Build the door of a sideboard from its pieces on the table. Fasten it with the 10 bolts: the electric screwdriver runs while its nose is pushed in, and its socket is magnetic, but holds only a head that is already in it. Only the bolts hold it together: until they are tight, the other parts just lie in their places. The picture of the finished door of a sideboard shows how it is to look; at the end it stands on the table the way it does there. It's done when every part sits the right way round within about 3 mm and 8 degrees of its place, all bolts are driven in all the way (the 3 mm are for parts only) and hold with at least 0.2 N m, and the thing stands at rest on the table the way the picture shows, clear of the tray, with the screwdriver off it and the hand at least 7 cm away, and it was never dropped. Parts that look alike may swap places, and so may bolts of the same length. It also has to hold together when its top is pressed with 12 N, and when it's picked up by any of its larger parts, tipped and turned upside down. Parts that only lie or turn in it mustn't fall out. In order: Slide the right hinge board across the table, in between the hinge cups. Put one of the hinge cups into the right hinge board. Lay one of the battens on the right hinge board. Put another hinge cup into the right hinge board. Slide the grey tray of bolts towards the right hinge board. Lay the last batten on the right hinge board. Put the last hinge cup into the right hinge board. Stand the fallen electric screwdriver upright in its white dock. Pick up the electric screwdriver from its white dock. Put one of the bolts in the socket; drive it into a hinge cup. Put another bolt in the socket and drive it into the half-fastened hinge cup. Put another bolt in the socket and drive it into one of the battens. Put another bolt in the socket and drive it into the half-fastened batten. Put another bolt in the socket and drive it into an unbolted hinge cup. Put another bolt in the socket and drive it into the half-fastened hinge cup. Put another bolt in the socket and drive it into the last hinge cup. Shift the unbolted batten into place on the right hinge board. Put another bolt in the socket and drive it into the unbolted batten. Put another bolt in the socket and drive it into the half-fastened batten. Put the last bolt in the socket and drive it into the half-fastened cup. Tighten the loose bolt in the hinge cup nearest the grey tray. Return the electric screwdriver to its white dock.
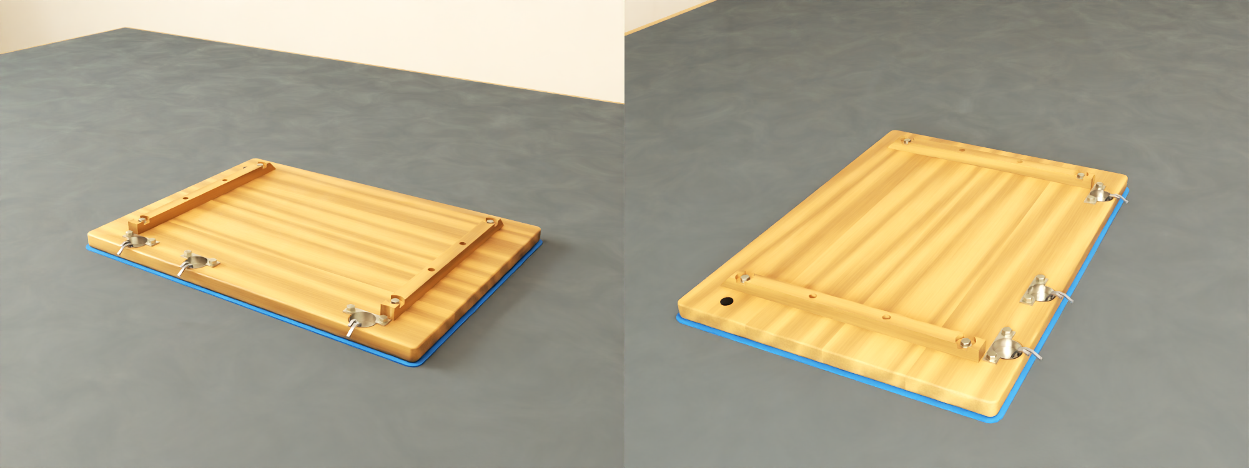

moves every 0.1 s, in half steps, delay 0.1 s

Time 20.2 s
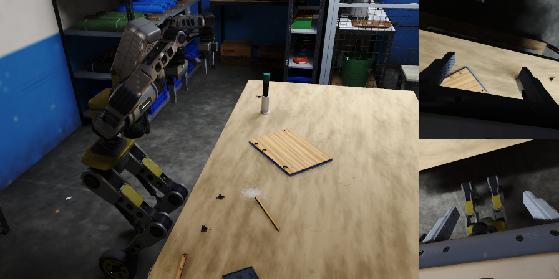C531 R470641567500600500472500404110e432620516 L497645650500600500528500596110e455609706

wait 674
R500492500 L500492500
R500480500e500480500 L500480500e500480500
R500468500e500464497 L500468500e502464501
R500458500e500454497 L500458500e500454503
R500450500e500448500 L500450500e500448500
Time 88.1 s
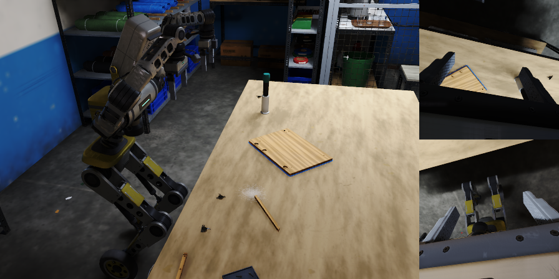C531 R470637567500600500472500404110e432615516 L497641650500600500528500596110e455605706

R500440500e500440500 L500440500e500438500
R500436500e503432497 L500436500e500432503
R500434500e504426493 L500434500e503424505
R500434500e505424488 L500434500e506418511
R500436500e510424485 L500436500e509416514
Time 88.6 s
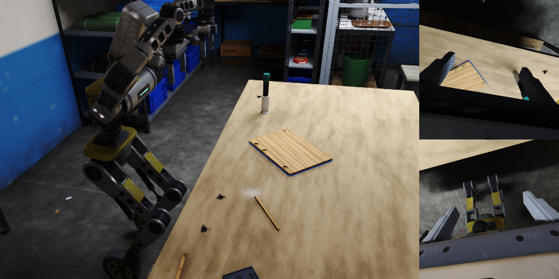C531 R470620567500600500472500404110e431600518 L497625650500600500528500596110e454591704

R500442500e516428479 L500444500e511416518
R500450500e521436476 L500452500e511418521
R500462500e524446473 L500464500e513426522
R500476500e524458473 L500476500e514440523
R500488500e521472476 Le513456522
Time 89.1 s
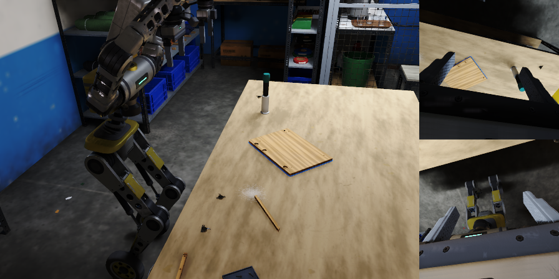C531 R470606567501600500472501404110e429586519 L497610650500600500528500596110e453578703

Re513484482 Le510472516
L500500500
hold
hold
hold
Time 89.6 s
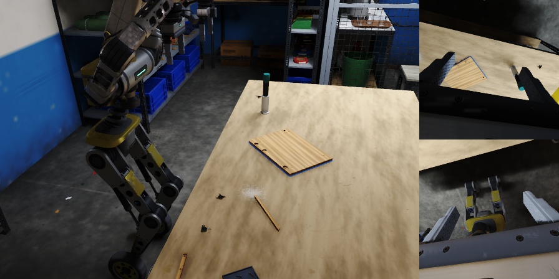C531 R470604567500600500472500404110e432583516 L497609650500600500528500596110e455573706

hold
B508500500
B523500500
B538500500
B546500500
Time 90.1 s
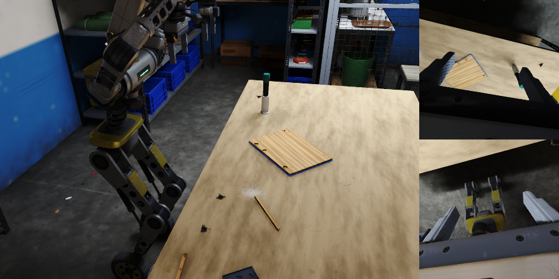C531 R476604566501600500472500404110e436583515 L503608649501600500528500596110e459573705

B545500500
B536500500
B520500500
R494498500 L496498499 B506500497
R490498496500502500500 L494498495500502500500 B498500488
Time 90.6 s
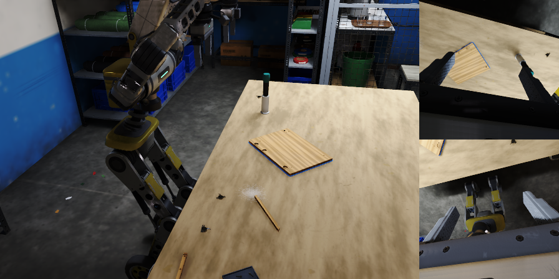C531 R495605560500600500472500404110e456583509 L522609643500600500528500596110e478573699

R486498488500506500500 L502498483500506500500 B498500474
R484500478500510500500e475500486 L509500468500510500500 B499500460
R480500474500510500500 L512500460500510500500 B500500449
R476500476500510500500e469500484 L506500463500510500500 B501500440
R479498482500510500500 L502500467498510499500e517496478 B501500433
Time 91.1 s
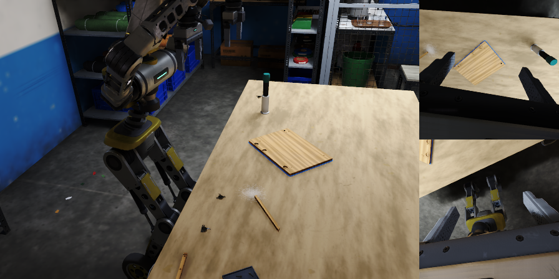C531 R479604545500600500450500414110e432583503 L525609620500600500550500586110e494571682

R482500487500508500500 L501500472498508499500e523506483 B500500428
R485500492500504500500e480500496 L499500480500506500500 B500500426
R488500495500504500500 L498500490e514506491 B500500427
R497500497500502500500 B500500431
R506498502500498500500 L503500505500498500500 B500500437
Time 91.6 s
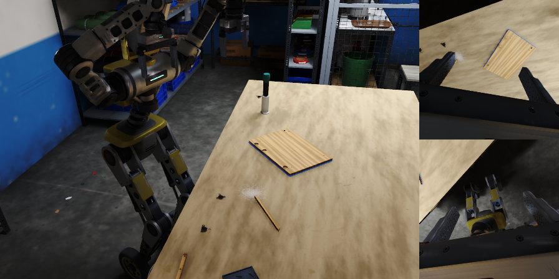C531 R456604531500600500425500434110e398583505 L523609587500600500575500566110e514572657

R512498505500496500500 L504500514500496500500e488496514 B500500446
R517500507500494500500 L507500522500494500500 B500500456
R525500508500492500500 L507498528500492500500 B500500468
R530500508500490500500e532500496 L512500532500490500500e495502533 B500500482
R532500509499488502500 L515500537500490500500
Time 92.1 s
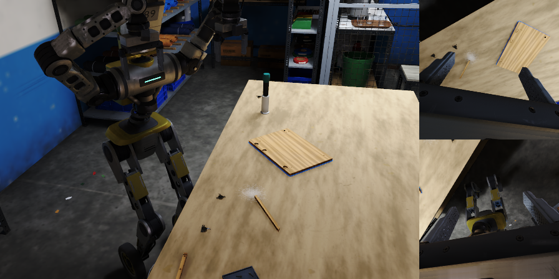C531 R448604529500600500419500441110e387583510 L520609578500600500581500559110e518572648

R529500509499490502500 L514500536500490500500
R523500507500492500500 L509500529500492500500
R513500503 L504500514500496500500
L500500503500498500500
hold
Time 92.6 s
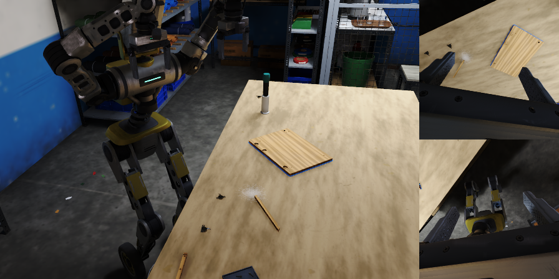C531 R454604531500600500423500436110e393582510 L522609585500600500577500564110e519573654

hold
hold
R500500500 L499500502e493496502
hold
L500500500
L501500498
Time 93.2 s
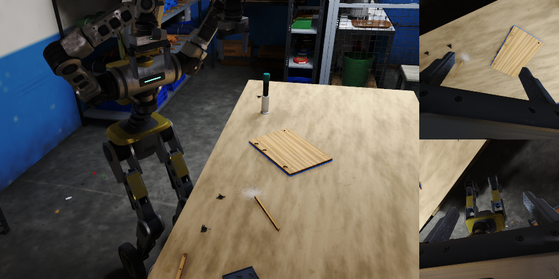C531 R454604531500600500423500436110e393582510 L522609585500600500577500564110e518573655

hold
hold
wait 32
L504498501498498499500
L519494503494494498500
L542486510489486498500
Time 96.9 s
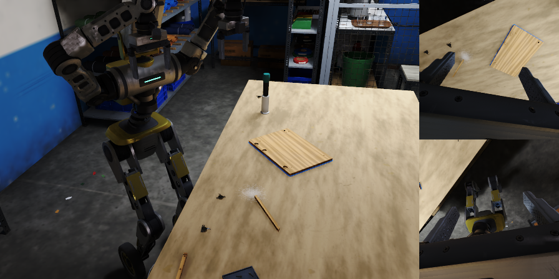C531 R454604531500600500423500436110e393582510 L523609585501600499576500565110e518573655

L568480520480476496500
L594474532474468493500
L618474548470460492500
L635480565468452494500
L649492582467446495500
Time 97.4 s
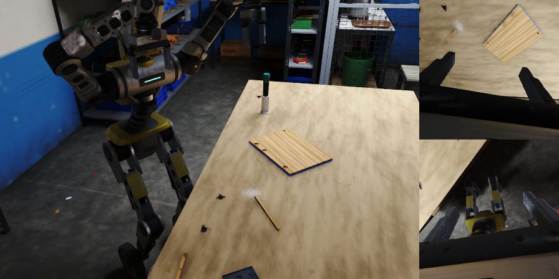C531 R454604531500600500423500436110e393582510 L547602594509597478555513583110e521580666

L657510600469442496500
L658536612470442501500
L651564616473442503500
L641590613479442508500
L624612601484446512500
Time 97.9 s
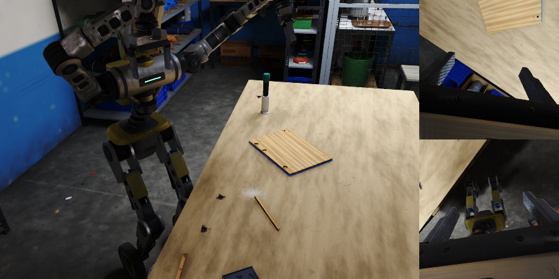C531 R454604531500600500423500436110e393582510 L588612624526589461506539592110e528602682

L604628581490452515500
L585636561495460514500
L568634541501468514500
L550624522502474513500e519562482
L536606510504480511500e518558476
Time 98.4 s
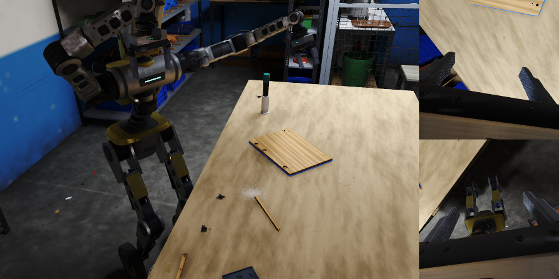C531 R454604531500600500423500436110e393582510 L612647642527590465466543584110e535627682

Re500500500 L526586501505486510500e517548475
L517562496505490507500
L508538497502494504500
L503514500
hold
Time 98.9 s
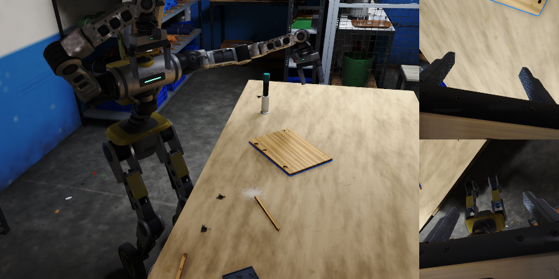C531 R454604531500600500423500436110e393582510 L617664642524592470455538580110e538638677

L500498500
hold
hold
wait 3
L500502497502500501500
L499506492503500500500
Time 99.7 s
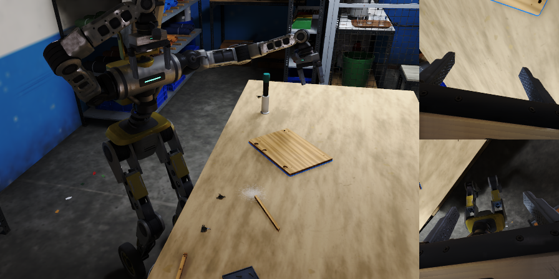C531 R454604531500600500423500436110e393582510 L617664642524592470455538580110e538638677

L500512484506500500496
L501520474508500499500
L502530462511500499495
L503540452514500499500
L505548443516500500495
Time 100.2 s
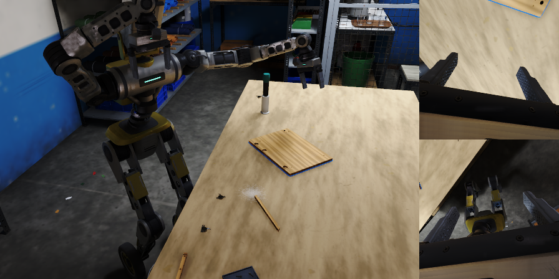C531 R454604531500600500423500436110e393582510 L617669636524594476454533583101e540642673

L504558435518500500500
L504566432520500499495
L504570435520500499500
L504572437518500500495
L503574439518500500500
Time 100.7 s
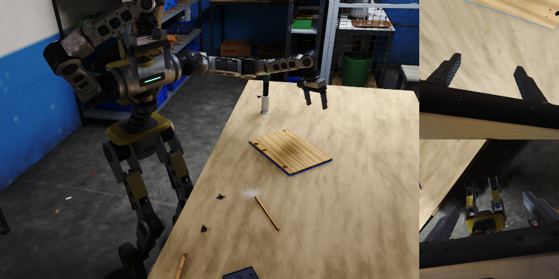C531 R454604531500600500423500436110e393582510 L618685619524597492454518587091e545651658

L503574442517500499494
L502568446515500498500
L501560453514500499500
L502550462510500501500
L502538470507500501500
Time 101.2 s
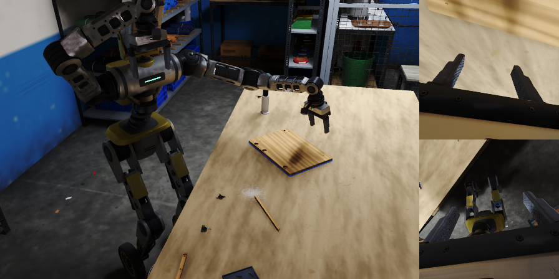C531 R454604531500600500423500436110e393582510 L619705604523597508454504589080e546657638

L502526483506500500500
L501516490504500498500
hold
L500502497
hold
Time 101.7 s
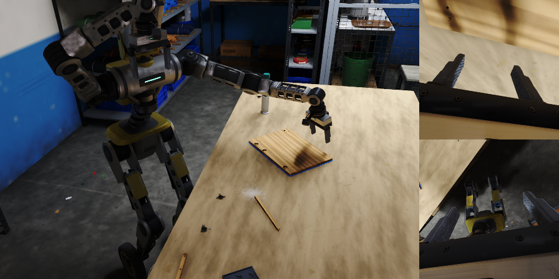C531 R454604531500600500423500436110e393582510 L620711599523596513454499589080e545657629

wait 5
L500502500
L502508501
L502514501
L502520501
L502526501499502502500
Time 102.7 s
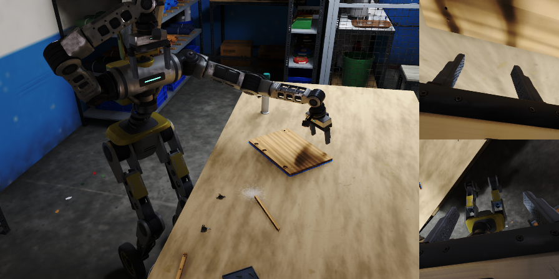C531 R454604531500600500423500436110e393582510 L620713599523596512454500589080e545657629

L500530500
L500528500
L500522500
L502514501
L500508500
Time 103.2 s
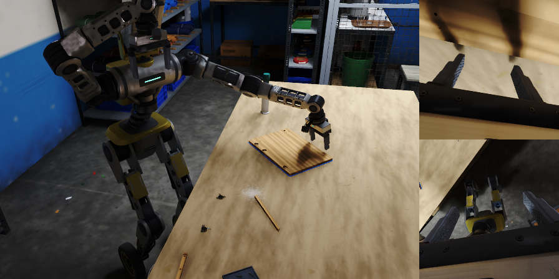C531 R454604531500600500423500436110e393582510 L620721600523597512455500589080e544658626

L501506498
hold
hold
hold
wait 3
L499502502
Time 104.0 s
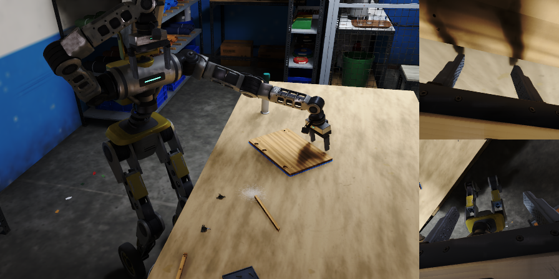C531 R454604531500600500423500436110e393582510 L621721599523597512455500589080e544658625

L497504500
L494506498
L491506495
L486506495
L481506497
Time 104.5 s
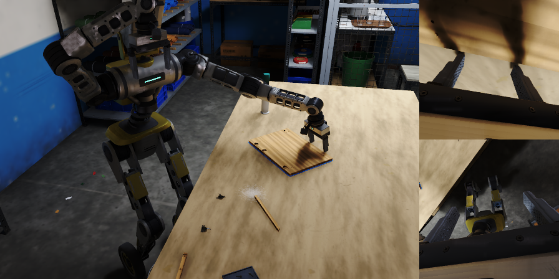C531 R454604531500600500423500436110e393582510 L619723599523597512455500589080e544660627

L479506503
L475508504
L462510507
L448512508
L434514509e491518559
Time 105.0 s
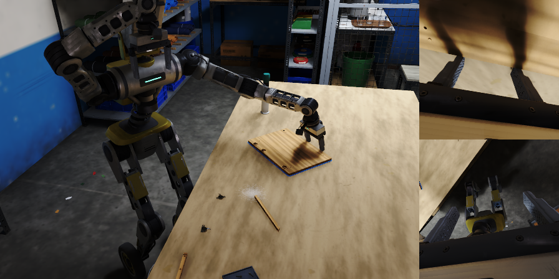C531 R454604531500600500423500436110e393582510 L615723601526596512455501589080e543664636

L425514509
L423514509
L423514509
L420514509
L418514508
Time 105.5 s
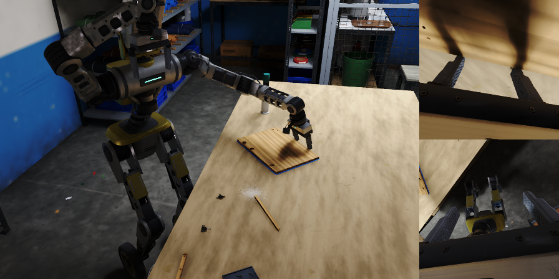C531 R454604531500600500423500436110e393582510 L602723605527596512455502589079e540667651

L418514508
L421514508
L422514506
L425514506
L432514504
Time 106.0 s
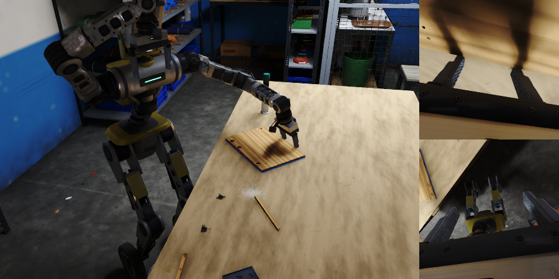C531 R454604531499600500423500436110e393582510 L588723609527595512455502589079e537666664

L441514501
L450514499
L459514496
hold
hold
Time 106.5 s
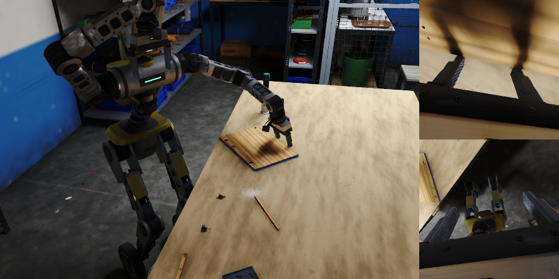C531 R454604531500600500423500436110e393582510 L582722611527596512455502589080e535664668

hold
hold
hold
L473516492
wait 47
L474514493
L478514494
L484512497
L490508499
L497500503
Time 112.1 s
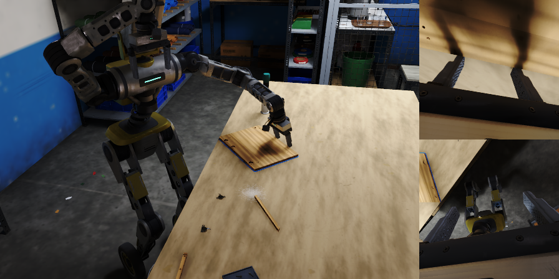C531 R454604531500600500423500436110e393582510 L582723611525596511455501589080e535664668

L506490508
L513476509
L515464508502502501500
L508460499502506501500
L502460494503512503500
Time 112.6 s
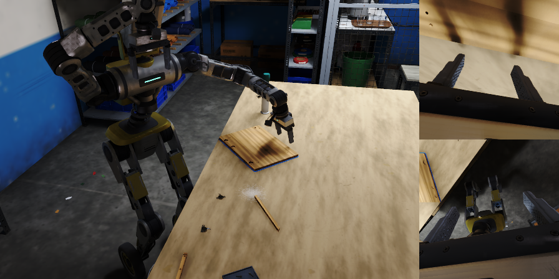C531 R454604531500600500423500436110e393582510 L584716612523597512457499590080e537660669

L493462486505522504500
L485468481506530505500
L477476475508538507500
L472484468510544506500
L471490464510550506500
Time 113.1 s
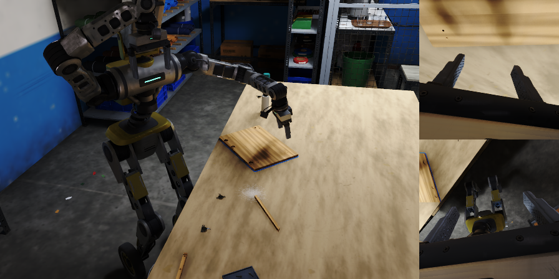C531 R454604531500600500423500436110e393582510 L580708607521597511482493598080e538659667

L471494464509552508500
L468496464511554509500
L469496462511554509500
L468496461509554508500
L469496462509554508500
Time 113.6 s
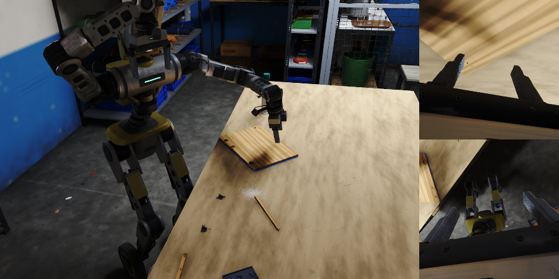C531 R454604531500600500423500436110e393582510 L572706597519598510533484593080e540661660

L469496462509554508500
L469498462509554508495
L469498462508554507500
L469498462508552507500
L468498464508554507500
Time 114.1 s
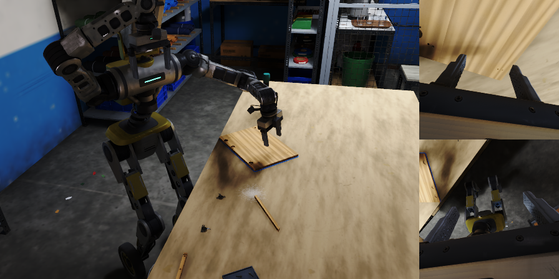C531 R454604531500600500423500436110e393582510 L564705586517598509576481563075e542663652

L468500464509554508500
L469498462508554507500
L469498462508554507500
L468500464506554508500e504496469
L468500464506554508500e507486471
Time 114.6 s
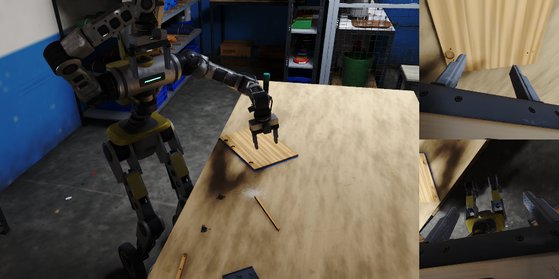C531 R454604531500600500423500436110e393582510 L555705576515599508598484515075e542664643

L469500462506554505500e508480470
L469500462506554505500
L469500462505554507500
L469502462505554507496
L469502462506554505500
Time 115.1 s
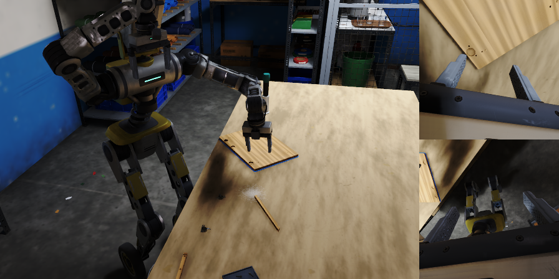C531 R454604531500600500423500436110e393582510 L547705566512599506593491464074e544662634

L468502464506554505500
L468502464503556505500
L469502462503556505500
L469502462503554505500
L466504463503554505500
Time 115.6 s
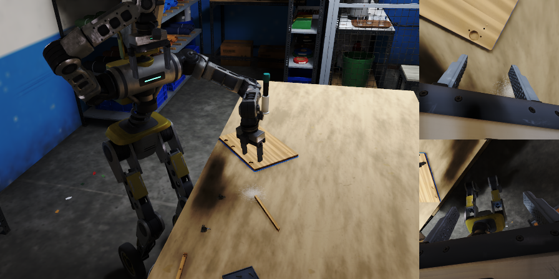C531 R454604531500600500423500436110e393582510 L538706554510599505558498419071e542661622

L466504463503554505500
L469504462503556505500
L469506462502556504500
L469506462502554504493
L469506462502554504500
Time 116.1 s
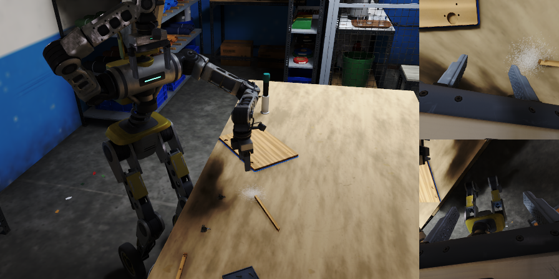C531 R454604531500600500423500436110e393582510 L530707545507600503514502401071e540661614

L469504462502556504500
L469506462502556504500
L469508462502554504500
L469508462500554503500
L468508464500556503500
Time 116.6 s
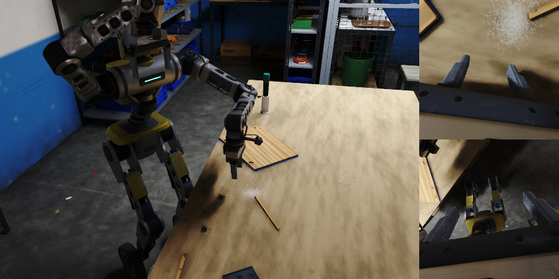C531 R454604531500600500423500436110e393582510 L522709534505600502462504407064e536659604

L468508464500556503500
L468508464500554503500
L469510462499554504500
L469510462499556504500
L472508465500552503500
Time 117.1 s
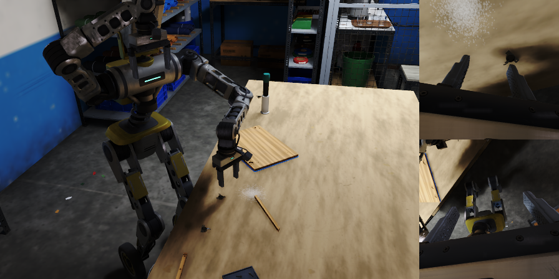C531 R454604531500600500423500436110e393582510 L513712524502600501421502439064e530658594

L474508469500546503500
L479506476499538502500
L483504480499530502500
L488504487499522502500
L492504491499514502500
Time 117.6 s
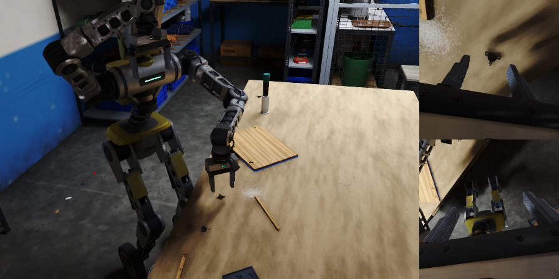C531 R454604531500600500423500436110e393582510 L507713516500600500404500472064e524657587

L495502496
hold
L500500500500500500500
hold
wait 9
L500500500500500500493
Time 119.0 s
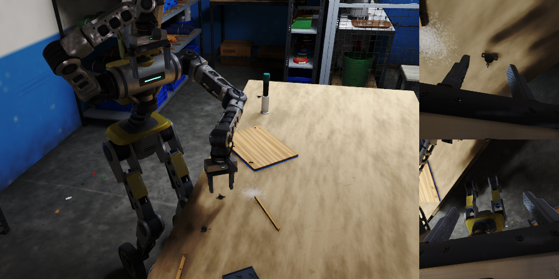C531 R454604531500600500423500436110e393582510 L506713516500600500403500477064e523657586

L500504500
L500512500500502500487
L499524502
L496532502501502498500
L497532500
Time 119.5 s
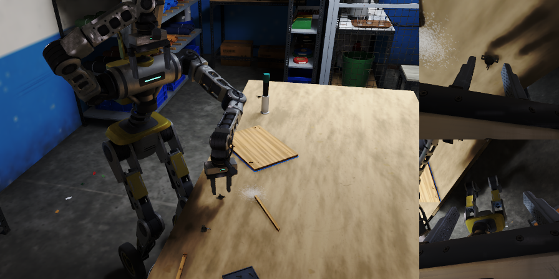C531 R454604531500600500423500436110e393582510 L506718516500600500402500478045e522659586

L498528499500502500500
L500520500
L500514500
hold
L500502500
